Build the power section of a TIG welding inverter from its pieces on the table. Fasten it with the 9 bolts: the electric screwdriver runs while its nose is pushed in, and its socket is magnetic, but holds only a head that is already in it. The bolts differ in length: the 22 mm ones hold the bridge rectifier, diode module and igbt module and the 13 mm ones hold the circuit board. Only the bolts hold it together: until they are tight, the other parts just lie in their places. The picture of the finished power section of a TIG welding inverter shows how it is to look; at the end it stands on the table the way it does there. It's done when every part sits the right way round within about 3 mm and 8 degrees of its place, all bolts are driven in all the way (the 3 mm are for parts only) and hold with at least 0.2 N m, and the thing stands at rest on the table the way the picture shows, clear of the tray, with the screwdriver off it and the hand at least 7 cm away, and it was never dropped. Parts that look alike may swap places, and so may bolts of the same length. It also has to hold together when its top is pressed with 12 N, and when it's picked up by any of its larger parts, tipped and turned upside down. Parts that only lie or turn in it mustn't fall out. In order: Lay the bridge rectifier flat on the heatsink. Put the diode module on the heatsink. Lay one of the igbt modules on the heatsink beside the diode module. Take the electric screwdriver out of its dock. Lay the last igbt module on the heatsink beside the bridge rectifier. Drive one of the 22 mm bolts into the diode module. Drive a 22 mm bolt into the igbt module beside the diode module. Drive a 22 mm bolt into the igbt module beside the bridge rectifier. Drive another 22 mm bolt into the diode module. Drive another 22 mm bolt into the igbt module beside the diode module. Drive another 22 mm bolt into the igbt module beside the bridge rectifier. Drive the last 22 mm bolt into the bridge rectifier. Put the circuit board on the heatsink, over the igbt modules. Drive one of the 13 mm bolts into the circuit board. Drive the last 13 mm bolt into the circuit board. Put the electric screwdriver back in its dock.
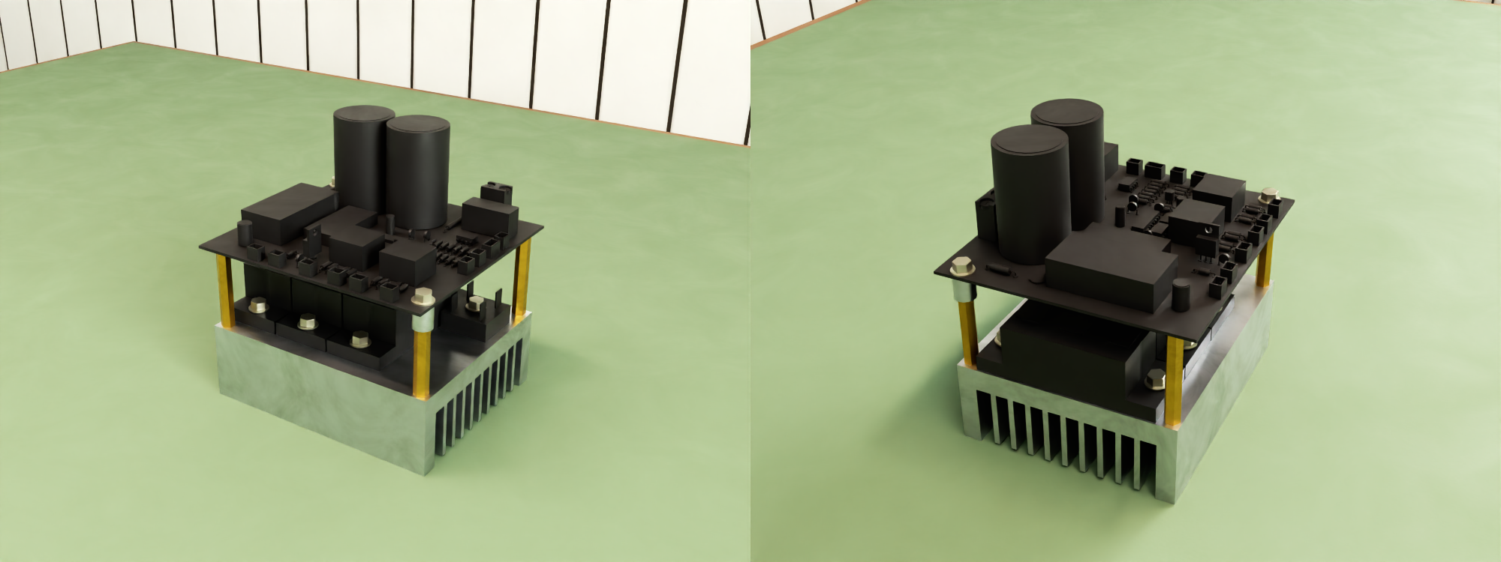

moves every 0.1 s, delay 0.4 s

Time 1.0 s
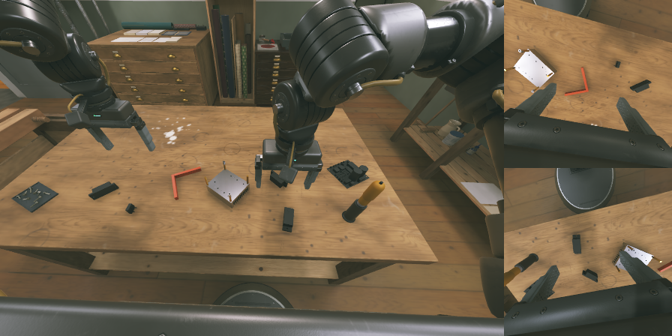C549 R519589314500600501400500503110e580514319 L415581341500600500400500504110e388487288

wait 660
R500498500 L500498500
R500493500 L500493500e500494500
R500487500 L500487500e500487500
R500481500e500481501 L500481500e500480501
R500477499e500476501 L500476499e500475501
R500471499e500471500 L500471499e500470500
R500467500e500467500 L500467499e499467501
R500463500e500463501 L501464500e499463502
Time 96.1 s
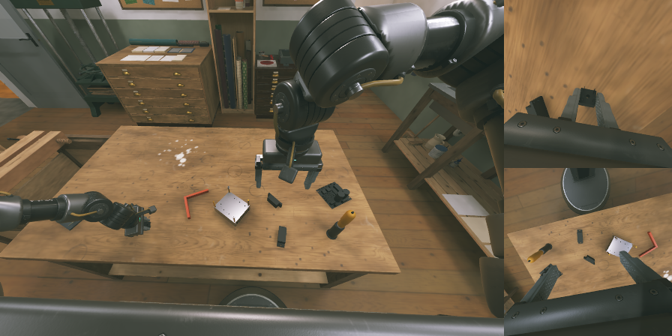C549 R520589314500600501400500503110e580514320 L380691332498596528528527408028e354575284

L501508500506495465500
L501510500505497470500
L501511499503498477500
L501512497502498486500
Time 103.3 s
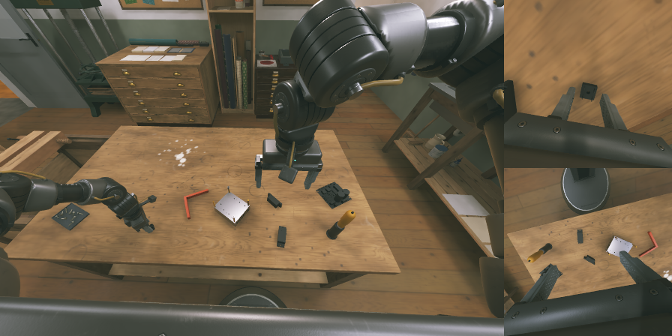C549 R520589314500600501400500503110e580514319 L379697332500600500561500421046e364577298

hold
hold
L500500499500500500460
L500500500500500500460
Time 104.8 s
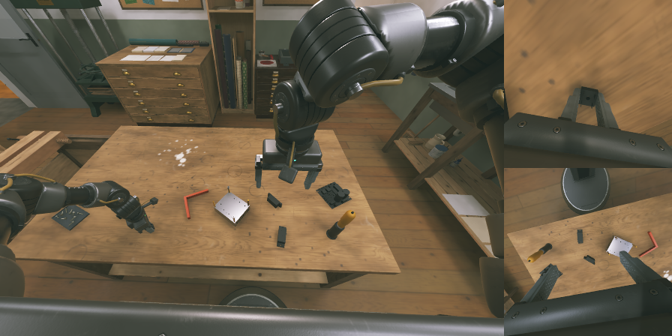C549 R520589314500600500400500503110e580514319 L379701332500600500562500422028e366580299

L500484499
L501490500
hold
hold
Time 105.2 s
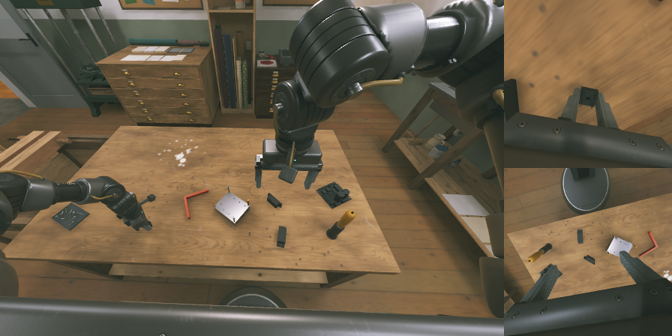C549 R520589314500600501400500503110e580514319 L379693332500600500562500422028e363576298

hold
hold
hold
hold
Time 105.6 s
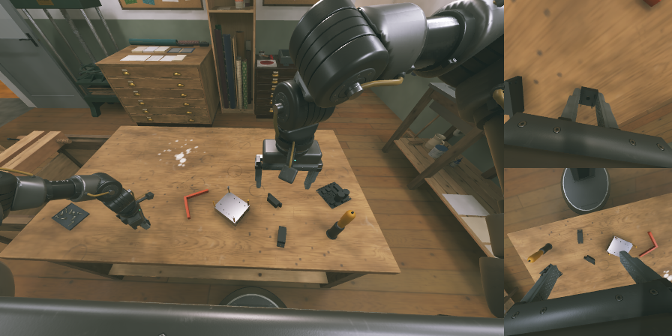C549 R520589314500600501400500503110e580514319 L379690332500600500562500422028e362573297

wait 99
L500495500
L500490500
L500479500500499500500
L500469499500498500500
L504462500500497500500
L508462501500497500500
L519468506500497500500
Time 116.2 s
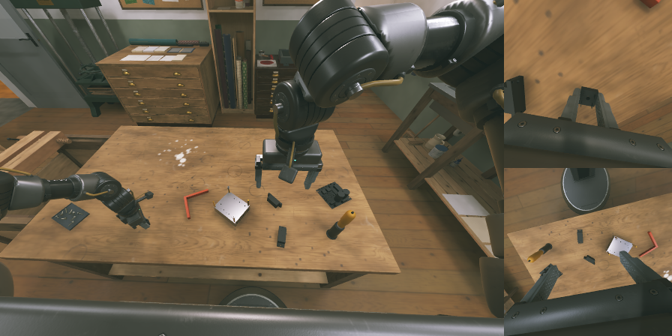C549 R520589314500600500400500503110e580514319 L379688332500600500562500422028e361572296

L531478511499497500500
L542487514499497500500
L547494514499497500500
L552498515500497500500
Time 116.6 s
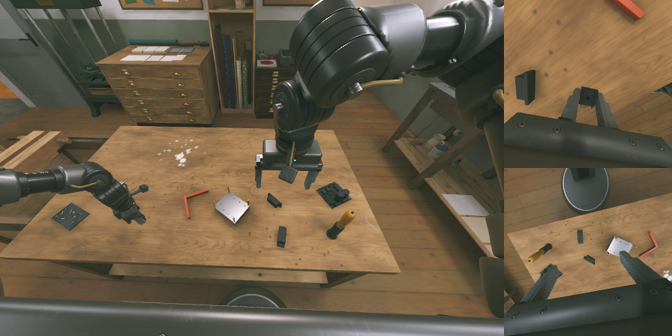C549 R520589314500600501400500503110e580514320 L380675332500600501565501424028e357564293

L555501517500497500500e534504535
L556502518500497500500
L554502519501497500500
L552501518501497500500
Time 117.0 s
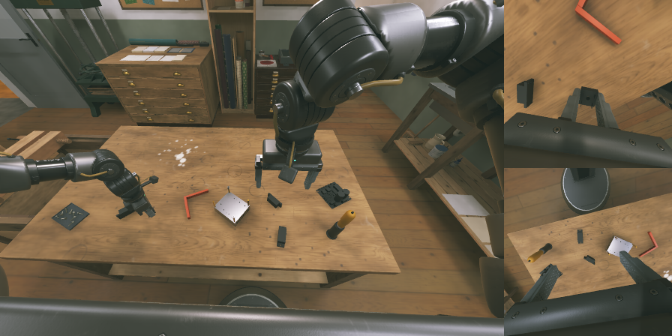C549 R520589314500600500400500503110e580514319 L395668337500600500568500426028e362563300

L550499518500497500500
L550498518500497500500
L551498518500496500500
L552499517501496500500
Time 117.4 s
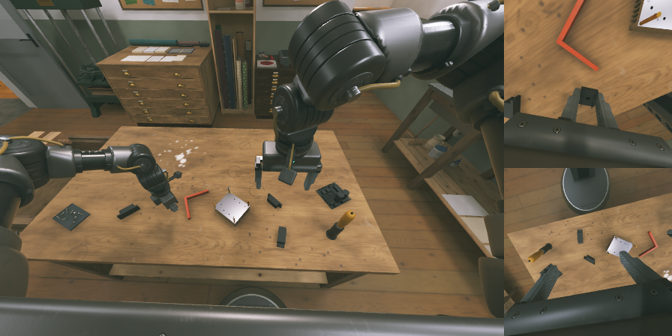C549 R520590314500600501400500503110e580514320 L416670344500600500571500429028e377566313

L552501516501497500500e547504520
L549505515500497500500
L544510515500497500500
L536517511500497500500
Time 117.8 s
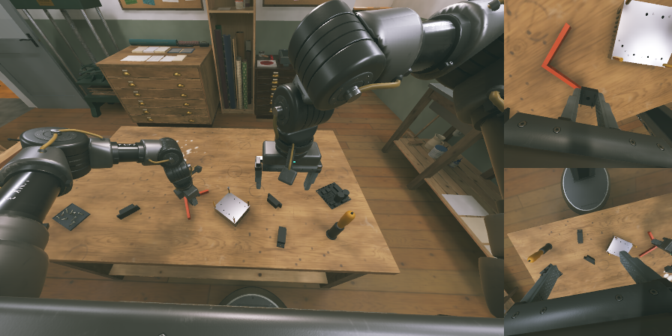C549 R520590314500600501400500503110e580514320 L436670351500600500574501433028e393568323

L526525507501497500500
L515531503
L507533501501498500500
L502527501
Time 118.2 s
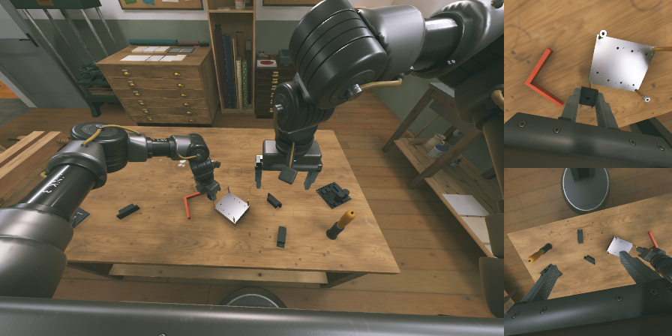C549 R519589314500600501400500503110e580514320 L456671357500600500577500436028e411571330

L501517501
L500508500
hold
hold
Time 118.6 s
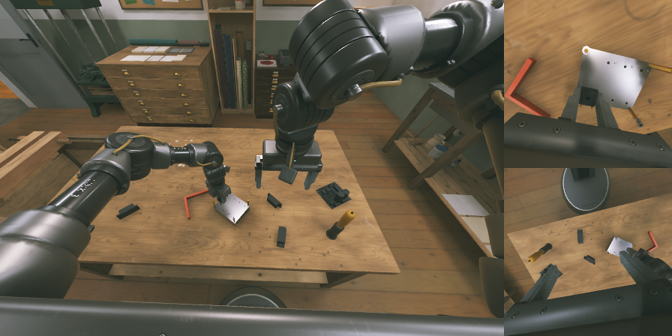C549 R519589314500600501400500503110e580514320 L463683359499600500579501439028e422579330

L500500500
hold
hold
hold
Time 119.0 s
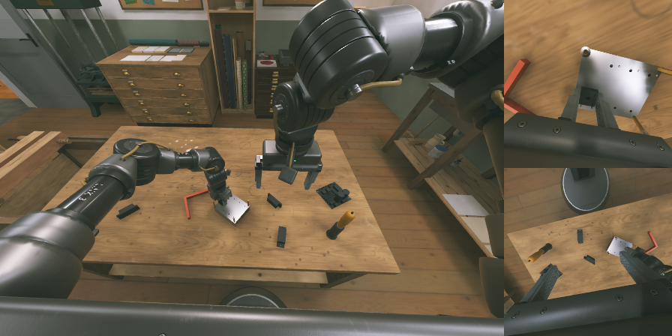C549 R519589314500600501400500503110e580514320 L463687359499600501579501439028e424582329

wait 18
L500500499
L499501499
L497503499
L495505499
L494505498
L495504498
L498503499
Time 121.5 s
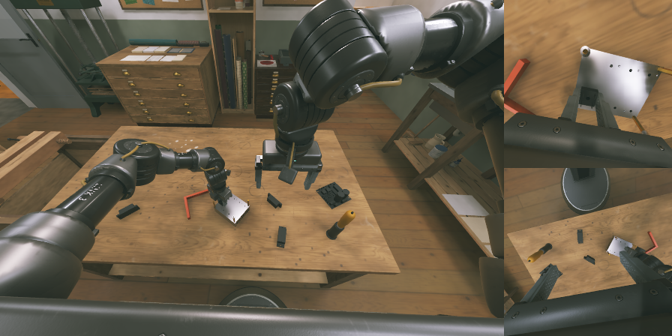C549 R520589314500600501400500503110e580514320 L463687359499600501579501439028e423583329

L500502499
L500502500
L500502500
L500502500
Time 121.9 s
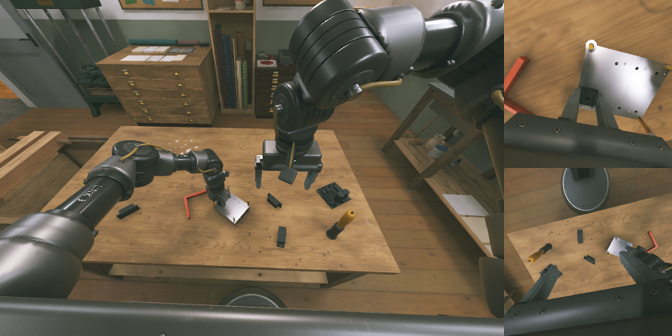C549 R520589314500600501400500503110e580514320 L461689358499600501580501439028e422584329

hold
L500501500
hold
hold
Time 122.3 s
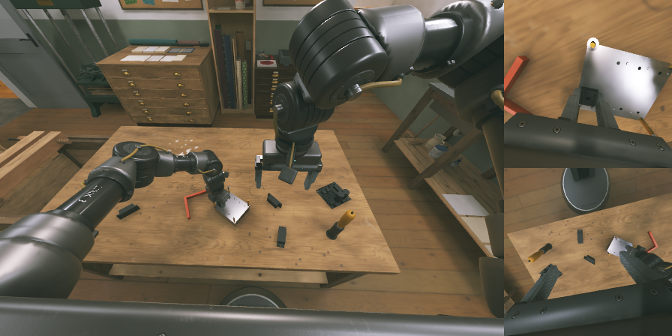C549 R519589314500600501400500503110e580514320 L461690358499600501579501439028e422584329

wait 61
L500501500500500500514
L500501500500500500507
hold
hold
L500501500500500500500
hold
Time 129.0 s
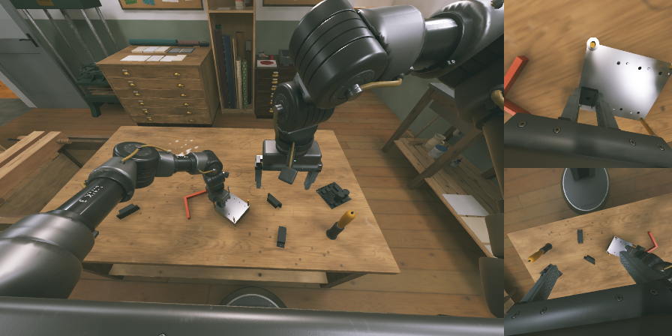C549 R520589314500600501400500503110e580514320 L461691358499600501579501439028e422584329

hold
L499499500
L499497500
L499491501
L500484501
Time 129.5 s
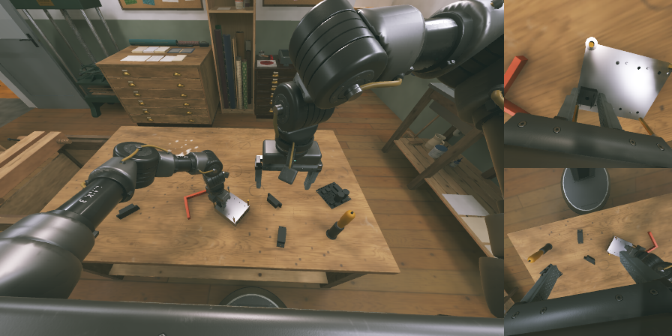C549 R519589314500600501400500503110e580514320 L461691358500600500579500439035e422585329

L500476500
L501471499
L500469499
L501469500
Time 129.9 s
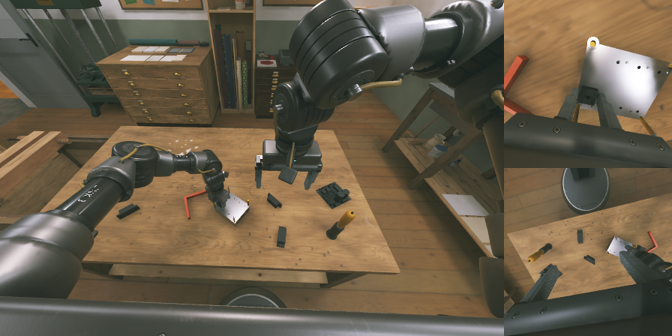C549 R520589314500600500400500503110e580514319 L461689358500600500579501439035e422584329

L500475500
L499482500
L499490500
hold
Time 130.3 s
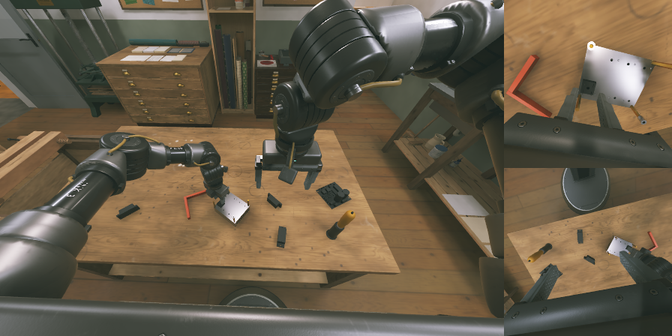C549 R520589314500600501400500503110e580514320 L461679358500600501579501439035e418577330

hold
hold
hold
hold
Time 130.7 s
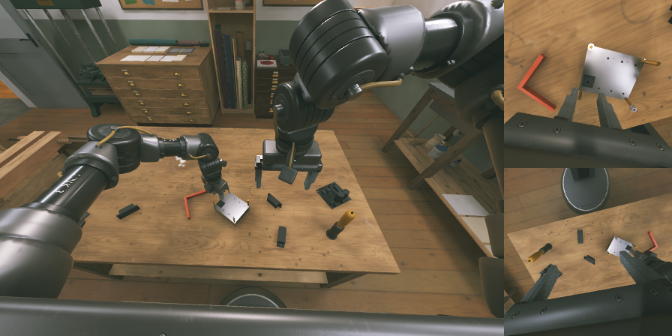C549 R519589314500600501400500503110e580514320 L461671358500600501579501439035e416572331

hold
B500500498
R503500499500501500500 L505500501500501500500 B500500488
R509500498500503500500 L514500503500503500500 B500500473
R518500496500505500500 L527499506500505500500 B500500457
R525500494500506500500 L535499507500507501500 B500500444
R526500493500507501500 L536499507500507501500 B500500435
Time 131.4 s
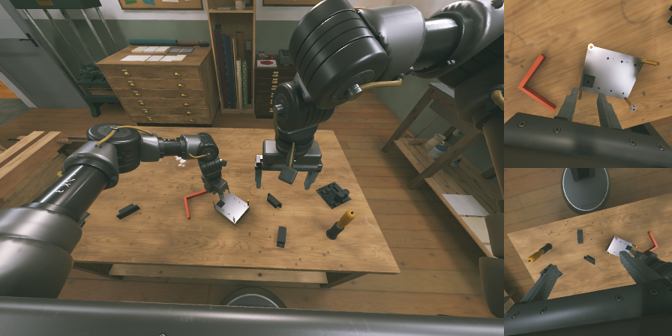C549 R520589314500600501400500503110e580514320 L461671358500600501579501439035e416572331

R521500494500506501500 L529499505500506500500 B500500430
R513499495500504500500 L519499502501504500500 B500500428
R505499496 L509499500 B500500432
R498499498 L499500499 B500500438
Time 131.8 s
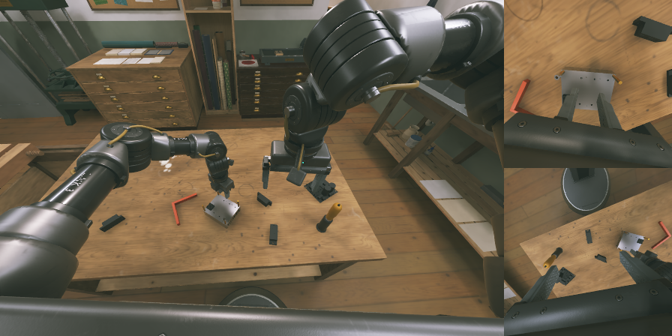C549 R525589313500600500400500509110e586514318 L470671360500600500576500434035e425572332

R493500501500499500500 L491500499500498499500 B500500448
R488500504500497500500 L483500498500497499500 B500500461
R483500505500495499500 L475500496500495500500e475496499 B500500476
R477500506500493499500 L468500494500494500500
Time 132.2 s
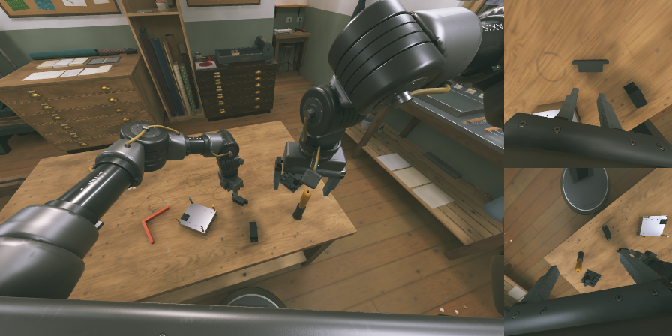C549 R530589311499600501401499515110e591515317 L477671362499600501571501430035e433572333

R475499506500493500500 L465500493500493500500
R479499504500494500500 L470501493500494499500
R488500502 L482501495
R497501501 L493500497500498500500
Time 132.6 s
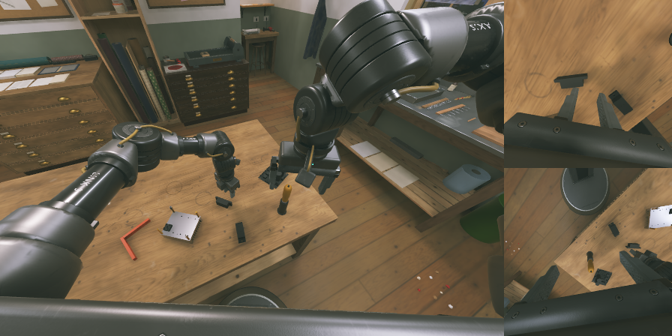C549 R527589312499600501401499511110e586514318 L472670361499600501574501433035e426572332

hold
hold
hold
R498499500
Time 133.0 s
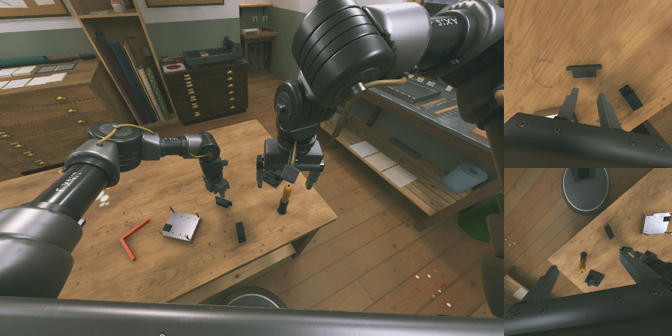C549 R520589314500600500400500504110e581514319 L462670359500600501579500439035e417571331

hold
hold
hold
hold
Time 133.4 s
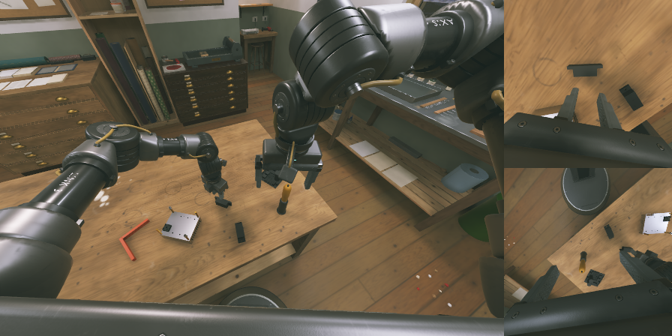C549 R519589314500600500400500504110e580514320 L461670358500600501580501439035e415571331

hold
hold
hold
hold
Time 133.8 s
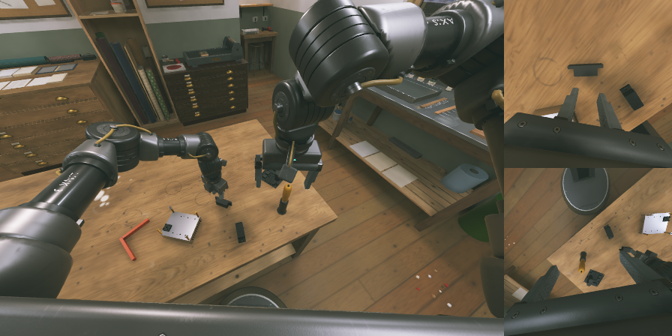C549 R519589314500600500400500504110e580514320 L461670358500600501579501439035e416571331

hold
hold
hold
hold
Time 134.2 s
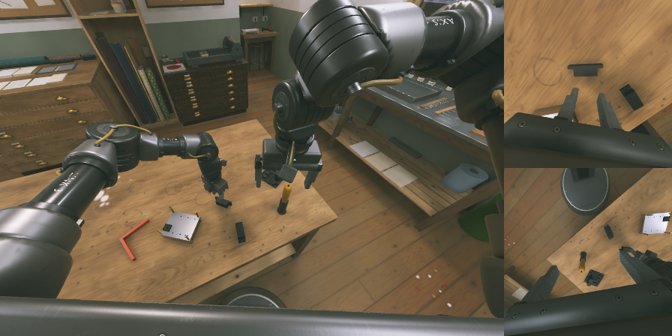C549 R519589314500600500400500504110e580514320 L461670358500600501579501439035e416571331

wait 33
L500500500500500500540
R505501500500502500500 L502501497500502500540
R511503500500505500500e511497496 L505503492500505500540
R522507500500509500500e522492492 L512507484500510500540
R532510500500514500500e531488487 L518509476500514500527
R541511501500519500500e538485481 L525513469500519500500
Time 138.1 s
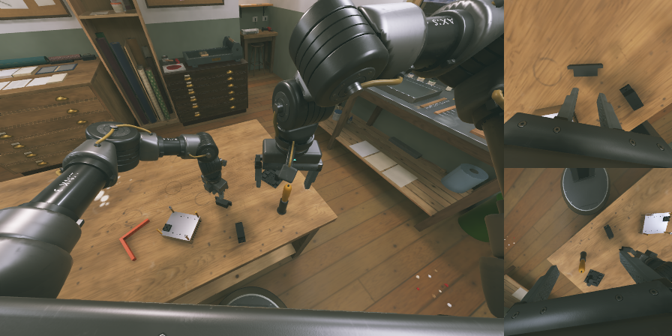C549 R520589314500600500400500504110e580514320 L461670358500600501579501439035e416571331

R548511501500522500500e543483475 L529517464500523500500
R551511500500524500500e546490475 L532519461499525500500
R552513500500524500500e545496475 L530518460499525500500
R552514500500524500500e545502476 L527516463499523500500
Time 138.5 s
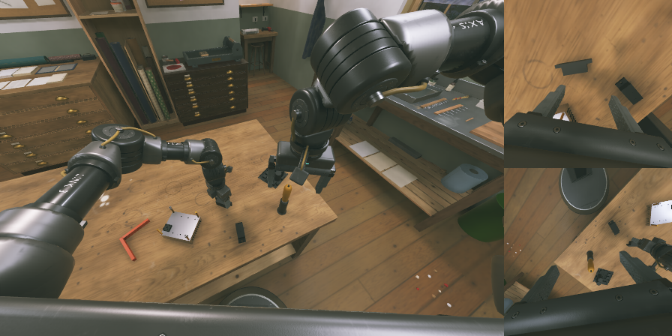C549 R529592314500600500402500519110e588512317 L466673351500600501569501428080e418572331

R551514501500524500500 L522514468500520500500
R552513501500524500500 L517510476500515500500
R554514501500524500500 L512506482500509500500
R554514500500524500500e542515471 L506503490500505500500
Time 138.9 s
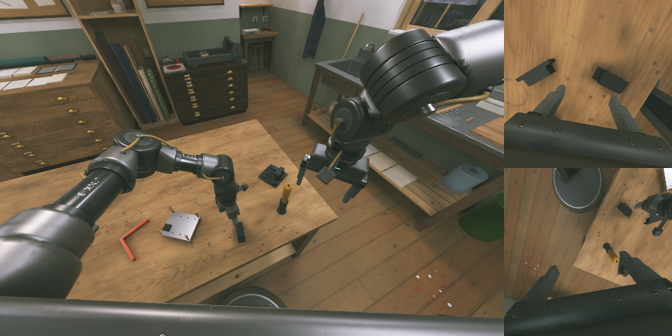C549 R549597315500600501413500549110e605507307 L478680336500600500542500409080e426577331

R554515499500524499500e536509468
R552513500500524499500
R551513500500524499500 L499500500
R547512502500522499500e528518471
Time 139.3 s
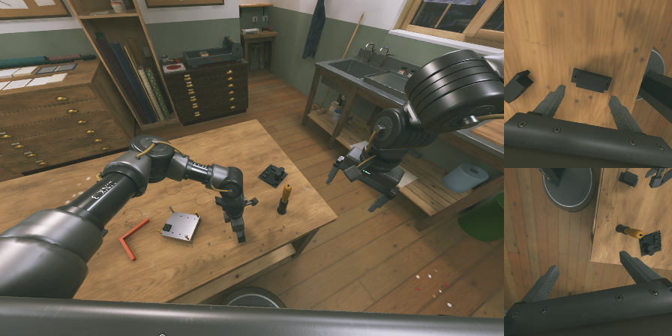C549 R570602315499600500434499575110e624513297 L484684327500600501524501403080e433581331

R543511502500519499500
R532508503500514500500
R521506501500510500500
R510504500
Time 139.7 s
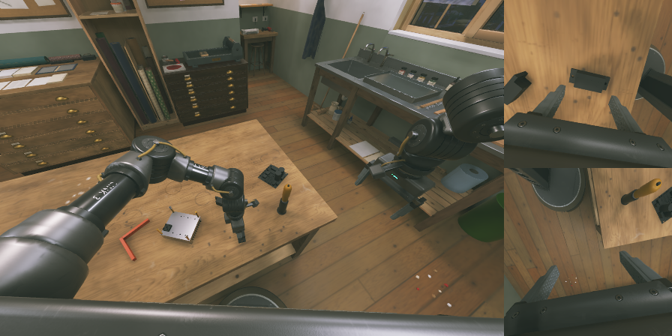C549 R591608315500600500462500593110e639520284 L485684327500600501523501403080e434581331

R503501500500502499500
hold
hold
hold
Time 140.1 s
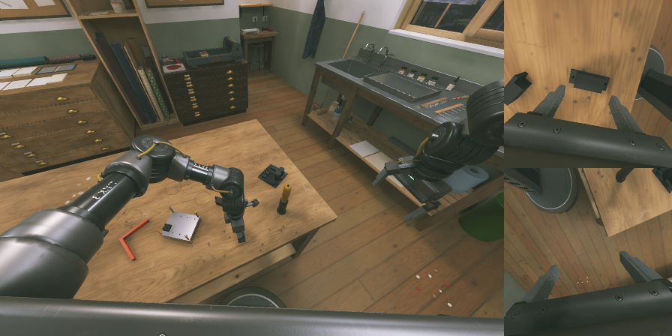C549 R602611316499600500480500598110e645525276 L484684327500600501523501403080e433581331

hold
hold
hold
hold
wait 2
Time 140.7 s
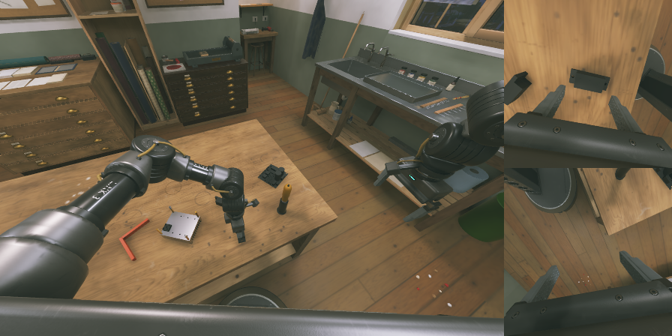C549 R603611316500600500480500598110e646525276 L484684327500600500523500403080e434581331

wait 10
L500502500
L500506499
L500512499
L499519499
L498523499
L499524499
L500521499
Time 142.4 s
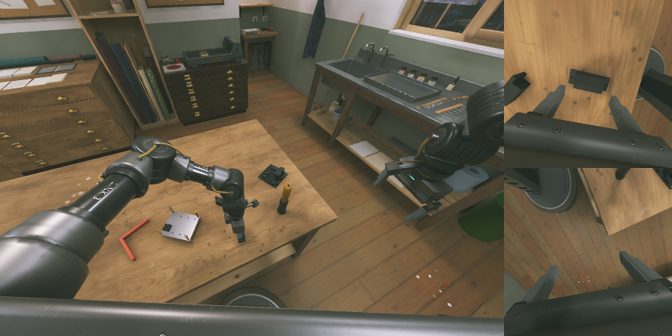C549 R603611316500600500480500598110e646525276 L485686327500600500523500403080e434582330

L501516499
L500511500
L500506500
hold
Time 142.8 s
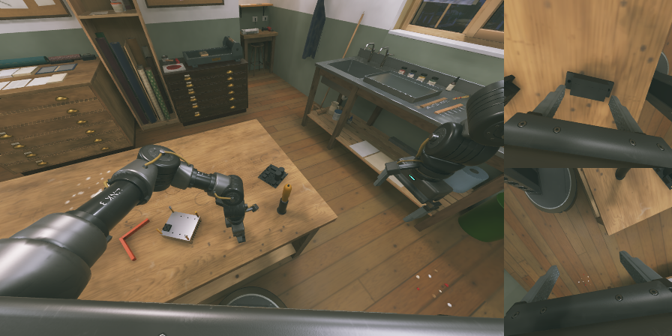C549 R603611316500600500480500598110e646525276 L484694326500600500523500403080e435588328

hold
L500500500500500500460
L500500500500500500460
L500500500500500500460
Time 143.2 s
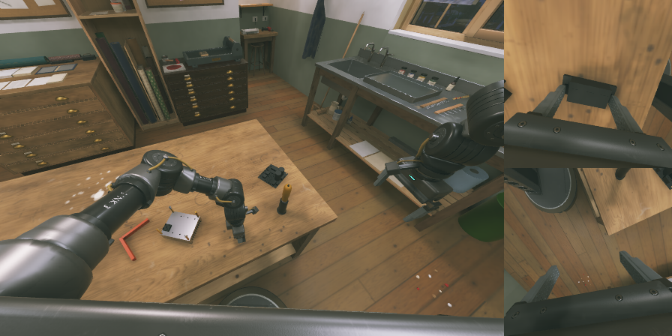C549 R603611316500600500480500598110e646525276 L484698326500600500523500403080e436591327

L500500500500500500460
L500500500500500500490
L500500500500500500490
L500500500500500500490
L500498500
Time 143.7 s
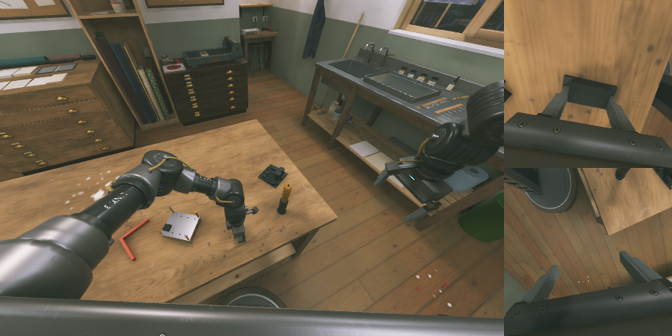C549 R603611316500600500480500598110e646525276 L484698326500600500523500403063e436591327

L499496499
L499490499
L500484498
L500478499
L500477499
L500480500
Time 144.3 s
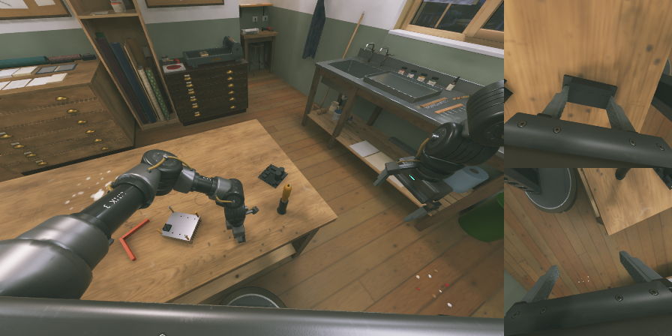C549 R603611316500600500480500598110e646525276 L484698326500600500523501403063e436591327

L500486500499500500500
L500493500
L500497500
hold
